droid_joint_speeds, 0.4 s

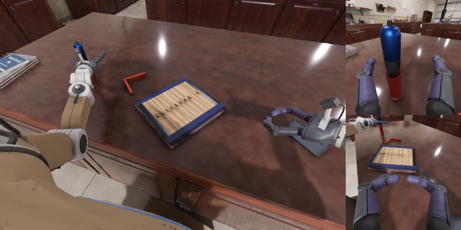R joints 42 18 -8 95 -84 -14 139, 484 -73 186, 33 85 -41, 93 -36 0, 14, tips 0 -16 130, 0 15 131. L joints 22 23 30 71 8 -17 99, 520 738 140, 70 71 -11, 71 -70 4, 126, tips 0 75 146, 0 -74 147. Torso joints 434. Base. Head 28 50. Camera 95 38 538, 56 30 -77, 47 -88 0

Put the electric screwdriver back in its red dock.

[0.00, 0.00, 0.00, 0.00, 0.00, 0.00, 0.00, 0.89, 0.000, 0.000, 0.000, 0.000, 0.000, 0.000, -0.15, -0.09, 0.03, 0.28, 0.03, -0.11, -0.01, 0.00, 0.000, -0.003, 0.000, 0.000, 0.000, 0.000, 0.000, 0.000, 0.000, 0.000, 0.00, 0.00]
